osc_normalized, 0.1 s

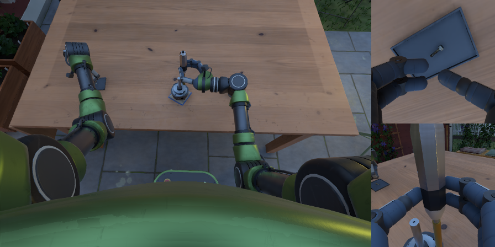R 590 24 202, 69 72 -12, 72 -69 1, 22, tips 0 -19 144, 12 20 146, -12 20 145. L 625 505 49, 0 0 -100, 48 88 0, 11, tips 0 14 129, 12 -14 130, -12 -13 130. Base. Camera 90 3 825, 36 1 -93, 3 -100 0

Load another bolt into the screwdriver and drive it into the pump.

[0.001, 0.001, -0.007, 0.000, 0.000, 0.000, 0.88, 0.000, 0.000, 0.000, 0.000, 0.000, 0.000, 0.000, 0.000, 0.000, 0.000, 0.000, 0.000, 0.000, 0.000, 0.000, 0.84, 0.000, 0.000, 0.000, 0.000, 0.000, 0.000, 0.000, 0.000, 0.000, 0.000, 0.000, 0.000]
